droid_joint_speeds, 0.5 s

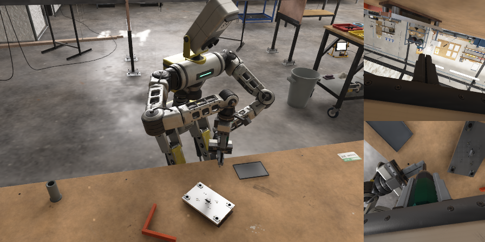R joints 86 45 -76 114 91 -100 37, 400 -160 214, 3 1 -100, 53 -85 0, 35. L joints 64 8 -119 102 -39 -63 -67, 393 -153 91, 70 -71 -12, 71 70 0, 1. Torso joints 382. Base. Camera 944 -883 925, -62 55 -57, 65 76 2

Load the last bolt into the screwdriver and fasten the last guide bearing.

[0.00, 0.00, 0.00, 0.00, 0.00, 0.00, 0.00, 0.77, 0.00, 0.00, 0.00, 0.00, -0.01, 0.00, 0.00, 0.82, 0.000, 0.000, 0.000, 0.000]
